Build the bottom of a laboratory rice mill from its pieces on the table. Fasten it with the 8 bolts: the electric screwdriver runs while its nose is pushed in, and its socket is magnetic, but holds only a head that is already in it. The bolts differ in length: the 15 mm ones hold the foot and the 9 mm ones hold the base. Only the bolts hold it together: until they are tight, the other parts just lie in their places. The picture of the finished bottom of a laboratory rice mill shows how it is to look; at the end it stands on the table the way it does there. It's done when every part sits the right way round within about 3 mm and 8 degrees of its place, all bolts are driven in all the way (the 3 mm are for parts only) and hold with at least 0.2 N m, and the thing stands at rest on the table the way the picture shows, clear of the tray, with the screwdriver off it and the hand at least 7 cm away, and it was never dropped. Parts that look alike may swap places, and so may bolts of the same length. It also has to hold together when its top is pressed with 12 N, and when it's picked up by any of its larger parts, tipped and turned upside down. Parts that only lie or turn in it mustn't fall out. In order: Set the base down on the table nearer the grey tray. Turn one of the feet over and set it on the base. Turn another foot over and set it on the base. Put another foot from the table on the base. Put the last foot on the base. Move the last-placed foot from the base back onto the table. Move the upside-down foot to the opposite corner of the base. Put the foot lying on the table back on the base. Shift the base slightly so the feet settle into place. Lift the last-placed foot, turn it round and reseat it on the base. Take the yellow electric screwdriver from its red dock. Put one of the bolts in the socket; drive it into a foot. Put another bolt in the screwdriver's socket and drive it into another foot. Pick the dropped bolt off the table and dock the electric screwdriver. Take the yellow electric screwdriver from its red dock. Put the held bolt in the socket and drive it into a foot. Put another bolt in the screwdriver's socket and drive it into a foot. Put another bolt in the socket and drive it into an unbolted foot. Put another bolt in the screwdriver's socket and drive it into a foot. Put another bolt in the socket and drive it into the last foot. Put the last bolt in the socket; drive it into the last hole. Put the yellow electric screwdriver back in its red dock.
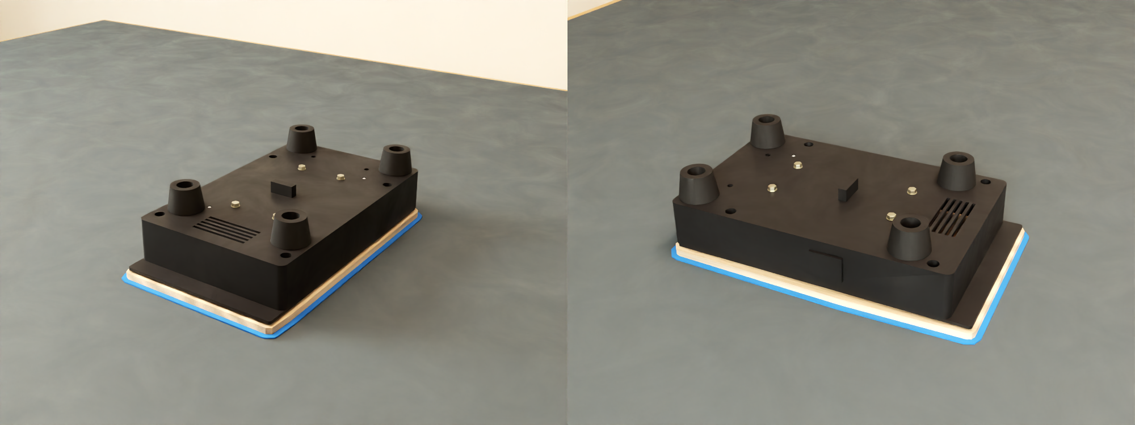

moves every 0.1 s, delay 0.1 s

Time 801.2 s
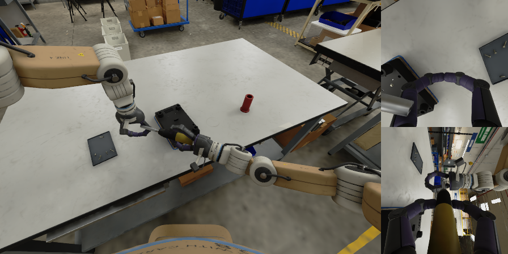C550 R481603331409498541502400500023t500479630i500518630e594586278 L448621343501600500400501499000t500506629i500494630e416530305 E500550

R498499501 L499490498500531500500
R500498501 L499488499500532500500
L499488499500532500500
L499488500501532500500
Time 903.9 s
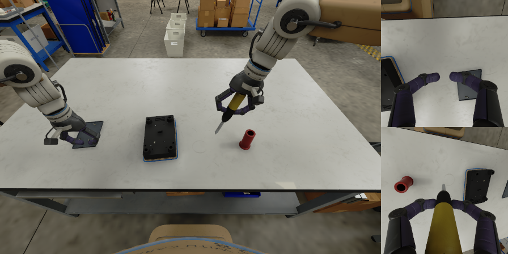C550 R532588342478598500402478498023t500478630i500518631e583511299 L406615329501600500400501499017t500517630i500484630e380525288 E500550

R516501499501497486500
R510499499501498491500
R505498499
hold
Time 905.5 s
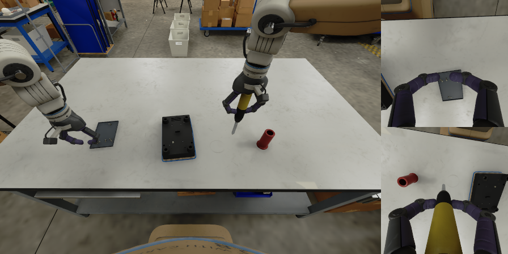C550 R540589342499600500400499493023t500478630i500518631e573506299 L406614329501600500400501499017t500517630i500484630e380525288 E500550

B499563500
B500561501
B500557501
B500549500
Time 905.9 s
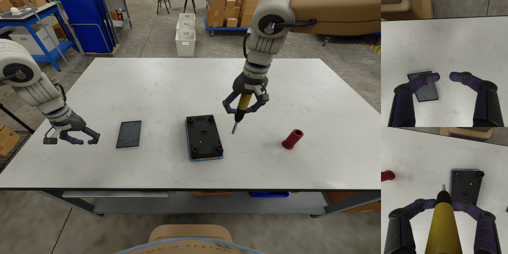C550 R540589342500600500400500493023t500478630i500518631e573506299 L407614329501600500400501499017t500517630i500484630e381525288 E500550

B500541500
B500528500
B500516500
hold
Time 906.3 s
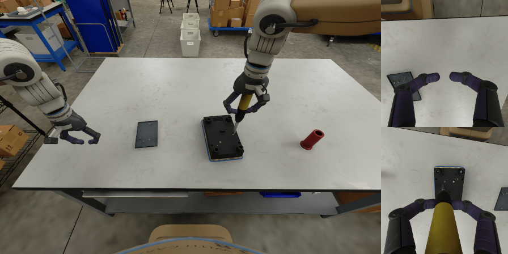C550 R541589342500600500400500493023t500478630i500518631e575506299 L407614329501600500400501499017t500517630i500484630e382525288 E500550

hold
hold
hold
hold
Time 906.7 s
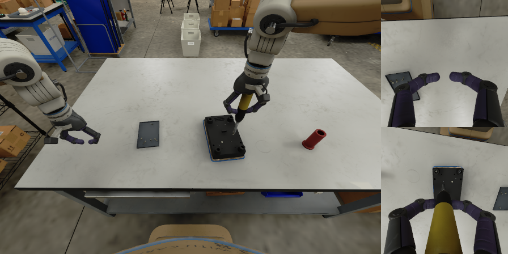C550 R541589342499600500400499493023t500478630i500518631e573506299 L407614329501600500400501499017t500517630i500484630e380525288 E500550

hold
Ri500471480
hold
hold
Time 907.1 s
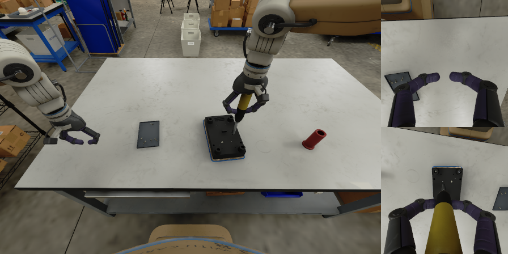C550 R540589342500600500400500493023t500478630i500518631e573506299 L406614329501600500400501499017t500517630i500484630e381525288 E500550

hold
hold
hold
hold
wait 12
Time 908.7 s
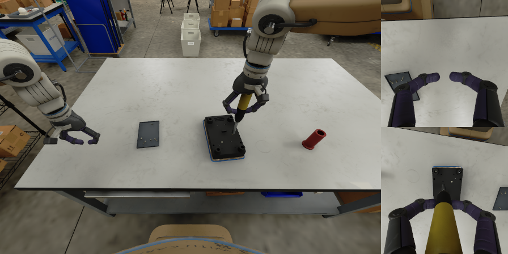C550 R540589342500600500400500493023t500478630i500518631e573506299 L406614329501600500400501499017t500517630i500484630e380525288 E500550

hold
hold
hold
hold
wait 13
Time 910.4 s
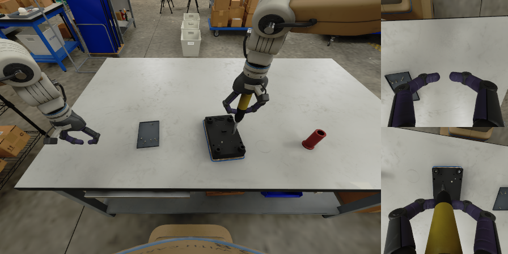C550 R540589342500600500400500493023t500478630i500518631e573506299 L406614329501600500400501499017t500517630i500484630e380525288 E500550

hold
hold
hold
hold
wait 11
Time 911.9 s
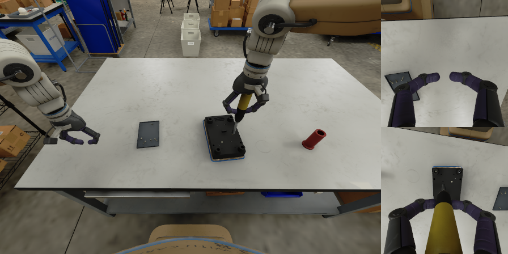C550 R540589342500600500400500493023t500478630i500518631e573506299 L406614329501600500400501499017t500517630i500484630e380525288 E500550

hold
hold
hold
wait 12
R502500498
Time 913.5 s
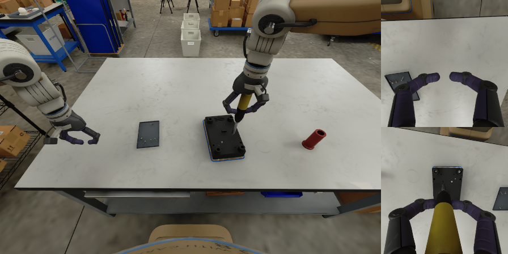C550 R540589342500600500400500493023t500478630i500518631e573506299 L406614329501600500400501499017t500517630i500484630e380525288 E500550

R502504498
R503509498
R503514497
R503516497
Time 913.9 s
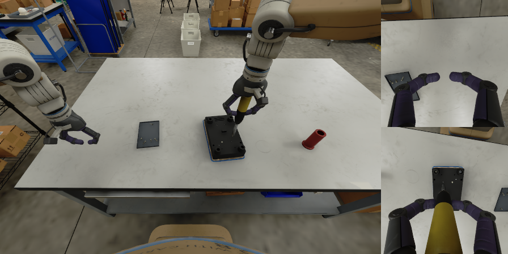C550 R541592342500600500400500493023t500478630i500518631e574507299 L406614329501600500400501499017t500517630i500484630e381525288 E500550

R502513498
R502509498
R501506498
R501503498
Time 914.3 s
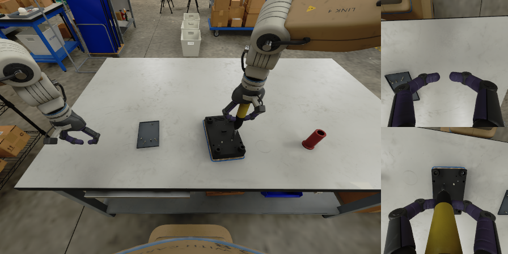C550 R541598342500600500400500493023t500478630i500518631e575511300 L406614329501600500400501499017t500517630i500484630e380525288 E500550

hold
hold
hold
hold
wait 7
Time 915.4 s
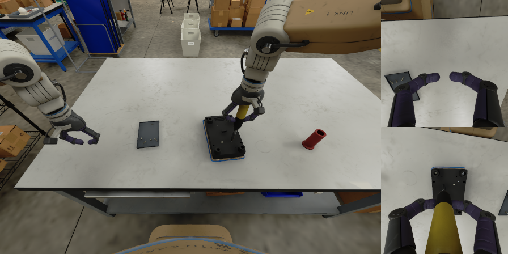C550 R541599342500600500400500493023t500478630i500518631e575512301 L406614329501600500400501499017t500517630i500484630e380525288 E500550

hold
hold
hold
hold
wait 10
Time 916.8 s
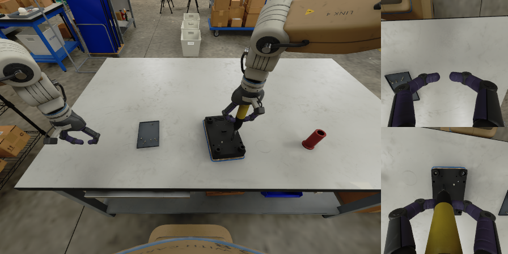C550 R541599342500600500400500493023t500478630i500518631e575512301 L406614329501600500400501499017t500517630i500484630e380525288 E500550

hold
hold
hold
hold
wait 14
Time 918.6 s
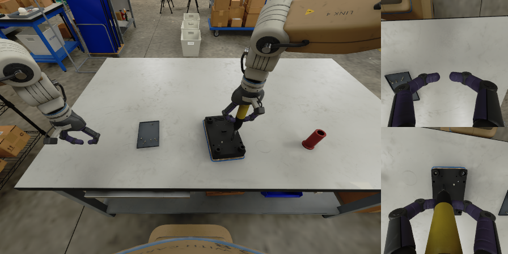C550 R541599342500600500400500493023t500478630i500518631e575512301 L406614329501600500400501499017t500517630i500484630e380525288 E500550

hold
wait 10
R501498499
R501499499
hold
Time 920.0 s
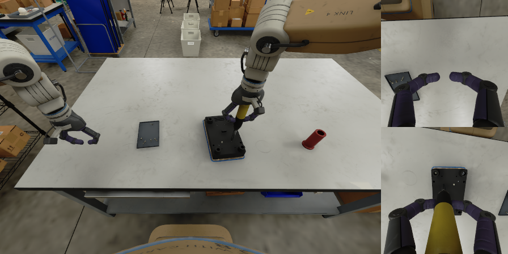C550 R541599342500600500400500493023t500478630i500518631e575512301 L406614329501600500400501499017t500517630i500484630e380525288 E500550

R500499499
R500500498
R500501498
R501501498
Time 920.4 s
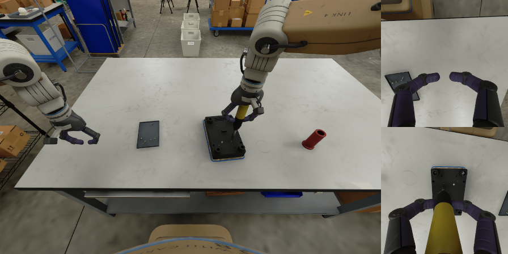C550 R541599342500600500400500493023t500478630i500518631e575512301 L406614329501600500400501499017t500517630i500484630e380525288 E500550

R501501498
R501501498
R501501498
R501501498
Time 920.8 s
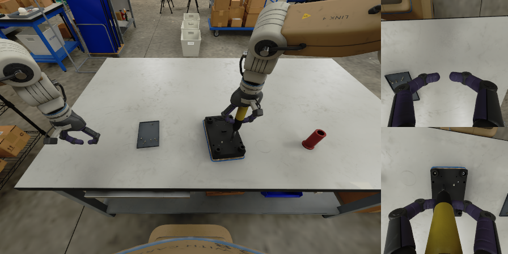C550 R541601342500600500400500493023t500478630i500518631e575513301 L406614329501600500400501499017t500517630i500484630e380525288 E500550

R501501498
hold
R501498499
hold
hold
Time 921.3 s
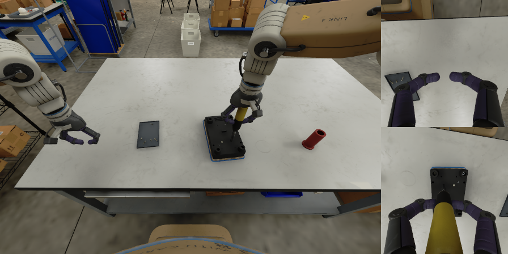C550 R541601342500600500400500493023t500478630i500518631e575513301 L406614329501600500400501499017t500517630i500484630e381525288 E500550

R501498498
hold
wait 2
R501501498
R501504498
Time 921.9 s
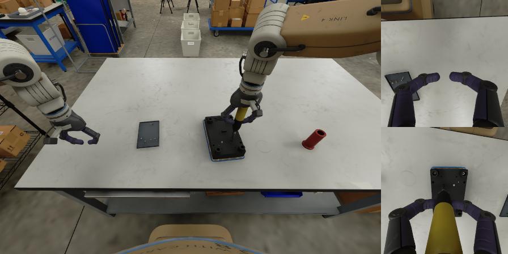C550 R541601342500600500400500493023t500478630i500518631e575513301 L406614329501600500400501499017t500517630i500484630e380525288 E500550

R501506498
R501506499
hold
R502504498
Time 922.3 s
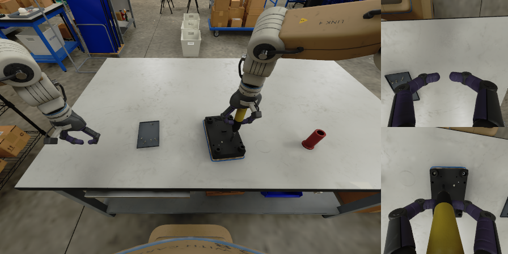C550 R541603342500600500400500493023t500479629i500518630e575514302 L407614329501600500400501499017t500517630i500484630e381525288 E500550

R502505498
hold
R502505498i500471481
R502506498
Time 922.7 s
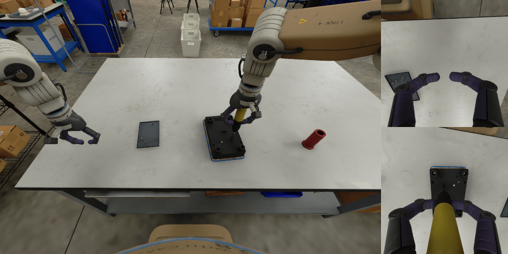C550 R541603342499600500400500493023t500479629i500518630e575514302 L407614330501600500400501499017t500517630i500484630e381525288 E500550

hold
hold
hold
hold
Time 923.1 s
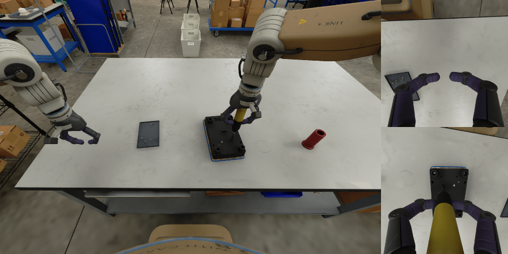C550 R541603342499600500400499493023t500479629i500519630e575515302 L407614330501600500400501499017t500517630i500484630e381525288 E500550

hold
hold
R501506497
hold
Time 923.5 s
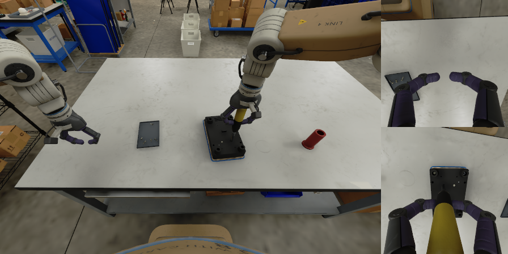C550 R541603342499600500400499493023t500479629i500519630e575515302 L407614330501600500400501499017t500517630i500484630e381525288 E500550

hold
R502505498
hold
R502506498
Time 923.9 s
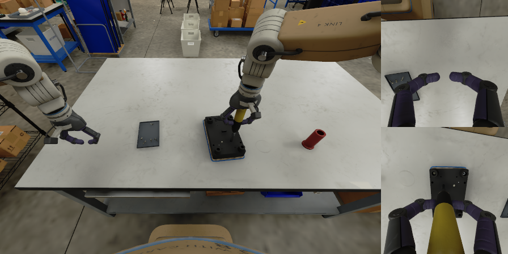C550 R541603342500600500400500493023t500479629i500519630e575515302 L407614330501600500400501499017t500517630i500484630e381525288 E500550

hold
hold
hold
hold
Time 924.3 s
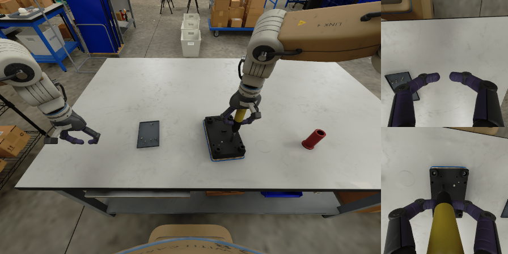C550 R541604342499600500400499493023t500479629i500519630e575515302 L407614330501600500400501499017t500517630i500484630e381525288 E500550

hold
hold
hold
R501506498
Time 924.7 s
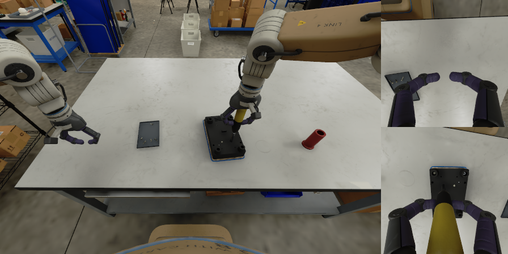C550 R541604342499600500400500493024t500478629i500519630e575515302 L407614330501600500400501499017t500517630i500484630e381525288 E500550

hold
hold
hold
hold
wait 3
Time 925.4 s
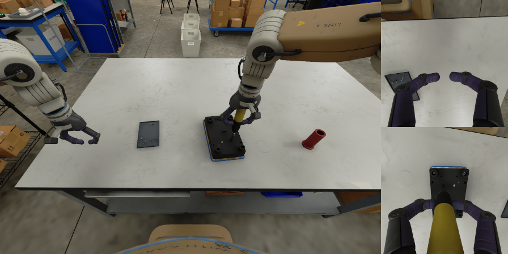C550 R541604343500600500400500493024t500478629i500519630e575515302 L407614330501600500400501499017t500517630i500484630e381525288 E500550

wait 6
Rt500519490
hold
hold
hold
hold
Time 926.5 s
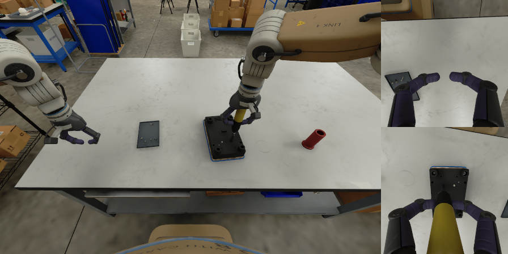C550 R541604343500600500400500493024t500478629i500519630e575515302 L407614330501600500400501499017t500517630i500484630e381525288 E500550

hold
hold
Ri500471480
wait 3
R502505497500500501500
hold
hold
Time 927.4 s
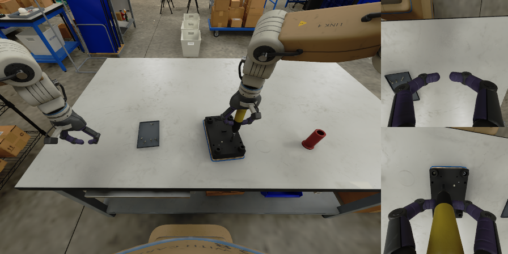C550 R541604342499600501400499493024t500478629i500519630e575515302 L407614330501600500400501499017t500517630i500484630e381525288 E500550

hold
hold
hold
hold
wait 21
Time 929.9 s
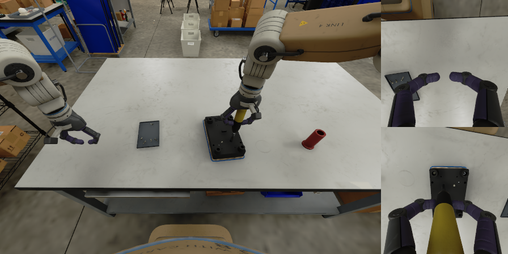C550 R541604342499600501400499493024t500478629i500519630e576515302 L407614330501600500400501499017t500517630i500484630e381525288 E500550

hold
hold
hold
hold
hold
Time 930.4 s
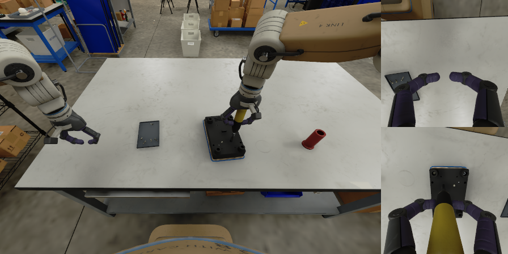C550 R541604342499600501400499493024t500478629i500519630e576515302 L407614330501600500400501499017t500517630i500484630e381525288 E500550

hold
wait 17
R501504498
R500503498
R500499498
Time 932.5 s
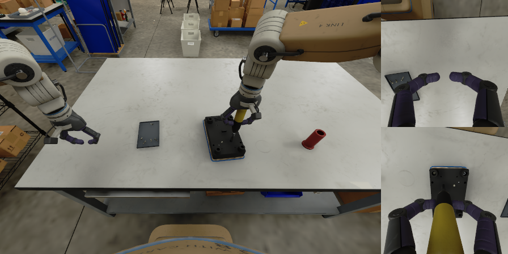C550 R541604342499600501400499493024t500478629i500519630e575515302 L407614330501600500400501499017t500517630i500484630e381525288 E500550

R500495498i500470479
R500490498
R501484498
R501477499
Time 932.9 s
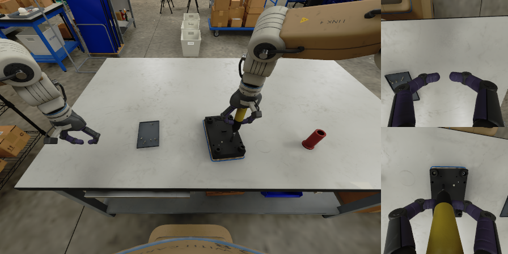C550 R541602342499600500400499493023t500478630i500518631e575514301 L406614329501600500400501499017t500517630i500484630e380525288 E500550

R502475498
R502478498
R502484499
R501492499
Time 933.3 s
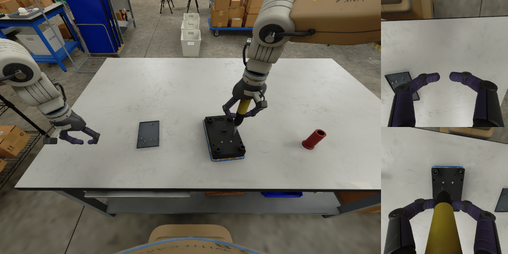C550 R541593342499600501400499493023t500478630i500518630e575509300 L406614329501600500400501499017t500517630i500484630e380525288 E500550

R501496499
hold
hold
R501498498
B500500498
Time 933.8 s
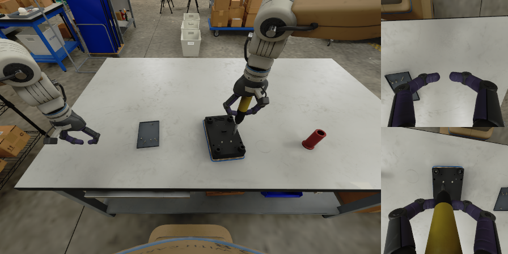C550 R541591342499600500400499493023t500478630i500518630e575508299 L406614329501600500400501499017t500517630i500484630e380525288 E500550

B498501488
B494503472
B491505457
B490506446
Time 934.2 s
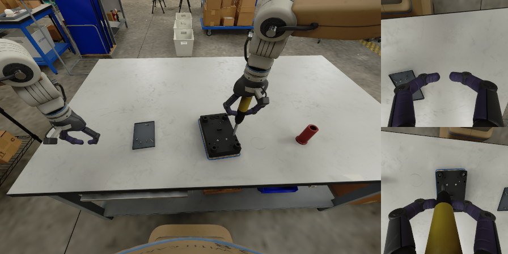C550 R541591342499600500400499493023t500478630i500518630e574508300 L407614329501600500400501499017t500517630i500484630e380525286 E500550

B488508436
B487508431
B486508429
B487508434
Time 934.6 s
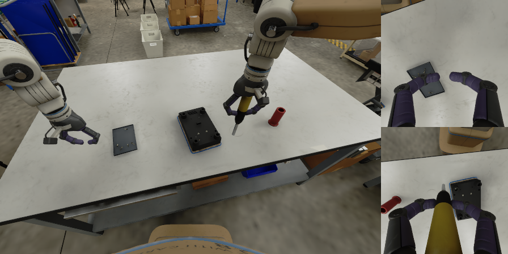C550 R541591342499600500400499493023t500478630i500518630e573508302 L406614329501600500400501499017t500517630i500484630e379525285 E500550

B489507441
B491505453
B493503467
B497502483
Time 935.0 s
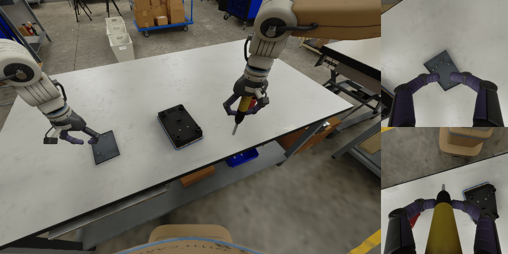C550 R541591342499600500400499493023t500478630i500518630e574508301 L406614329501600500400501499017t500517630i500484630e380525287 E500550

hold
hold
hold
hold
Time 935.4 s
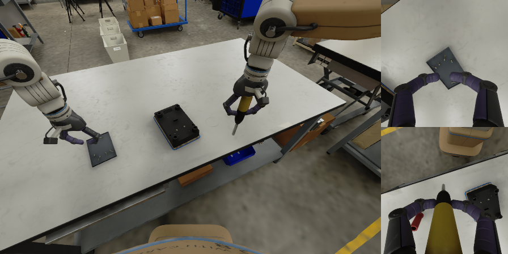C550 R541591342499600500400499493023t500478630i500518630e575508299 L406614329501600499400501499017t500517630i500484630e381525288 E500550

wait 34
Ri500471479
hold
hold
hold
hold
hold
hold
Rt500520488
hold
hold
hold
